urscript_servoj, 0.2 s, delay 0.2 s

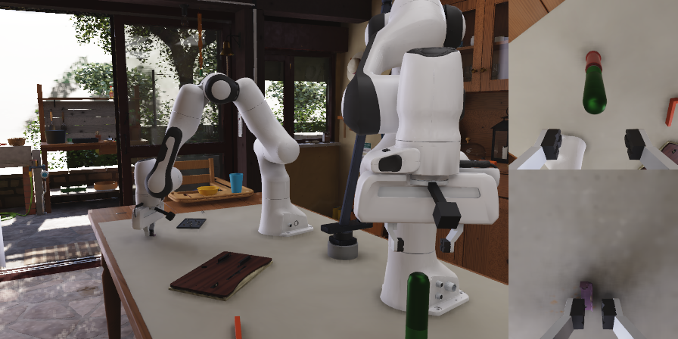R joints -1 30 -15 134 22 19 4, 532 -523 19, -1 0 -100, 63 78 -1, 15. L joints -56 -15 10 142 4 53 11, 367 681 285, 1 0 -100, 87 -50 1, 58. Camera 863 1145 487, -42 -90 -14, -90 43 -1
servoj([-0.0196, 0.5261, -0.2541, 2.3319, 0.3894, 0.3375, 0.0734]) # right
rq_move(207) # right
servoj([-0.9850, -0.2550, 0.1719, 2.4762, 0.0615, 0.9172, 0.1896]) # left
rq_move(71) # left

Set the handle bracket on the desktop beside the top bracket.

servoj([-0.0246, 0.5326, -0.2492, 2.3315, 0.3933, 0.3309, 0.0688]) # right
